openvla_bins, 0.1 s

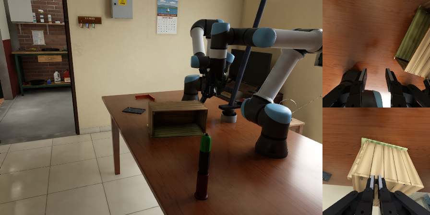R 252 -51 1382, -47 87 17, 38 37 -85, 6. L 253 -83 1094, -1 95 32, -50 -28 82, 39. Camera 561, 2 -95 -31

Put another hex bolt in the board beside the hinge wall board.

129 128 128 128 128 127 62 128 128 128 128 128 128 115
